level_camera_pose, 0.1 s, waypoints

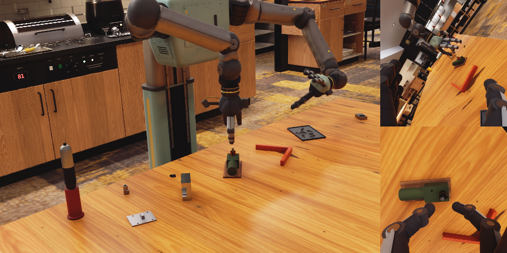R 106 554 1524, 0 100 3, 12 -3 99, 26, tips 0 -23 145, 23 102 129, 0 21 146, -23 102 129. L 400 489 1794, -76 0 -65, -33 86 38, 126, tips 0 75 145, 23 -74 146, 0 -74 146, -23 -74 146. Base. Camera 660, -2 32 95, 100 6 0
R526638631500600503512497599026t500500500i500500500m500500500r500500500 L600622699424500435467586538126t500500500i500500500m500500500r500500500 B500500500

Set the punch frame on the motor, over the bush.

R527638631501600503512497599026t500498500m500501500r500500501 L600623699 B488470469
